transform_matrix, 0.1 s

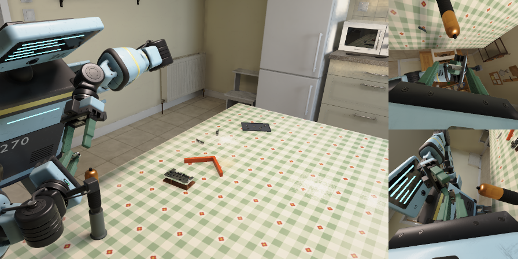R 487 -86 1039, -65 76 6, 33 35 -88, 13. L 467 -54 1056, 47 -63 -62, 87 24 43, 66. Base. Camera 1113 -455 1429, -52 74 -41, 81 59 3
right matrix: 0.690 0.328 -0.646 0.487 0.545 0.352 0.761 -0.086 0.476 -0.877 0.064 1.039; gripper: 0.013
left matrix: 0.122 0.873 0.472 0.467 0.739 0.237 -0.630 -0.054 -0.662 0.426 -0.617 1.056; gripper: 0.066
base: 0.000 0.000 0.000

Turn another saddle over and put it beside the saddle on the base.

right matrix: 0.690 0.327 -0.646 0.487 0.545 0.352 0.761 -0.086 0.476 -0.877 0.064 1.039; gripper: 0.009
left matrix: 0.122 0.873 0.472 0.469 0.739 0.237 -0.630 -0.056 -0.662 0.426 -0.616 1.054
